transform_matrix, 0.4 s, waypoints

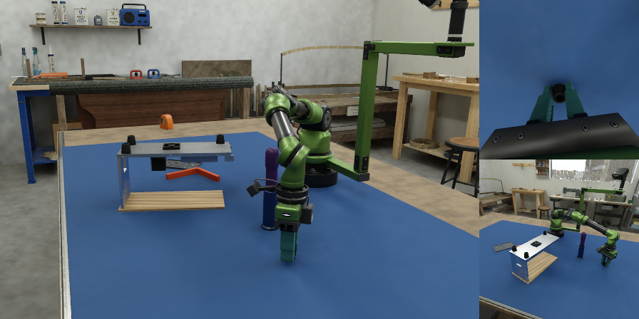R 343 469 21, 0 0 -100, -64 -77 0, 24. Camera 768 1223 473, -36 -89 -27, -93 38 1
matrix: 0.767 -0.642 0.000 0.343 -0.642 -0.767 -0.002 0.469 0.001 0.002 -1.000 0.021; gripper: 0.024

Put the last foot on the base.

matrix: 0.483 -0.875 -0.008 0.348 -0.876 -0.483 -0.005 0.371 0.000 0.009 -1.000 0.144; gripper: 0.018
